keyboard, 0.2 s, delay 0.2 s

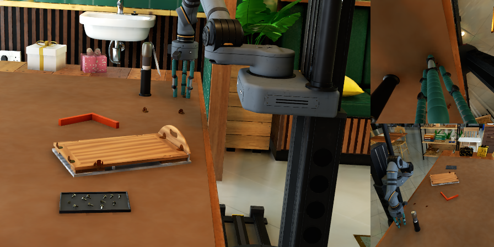R 19 513 2186, 0 100 0, 92 0 39, 42. Base. Camera 528, 2 28 96, 100 -6 0

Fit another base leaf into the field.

> d6 w2
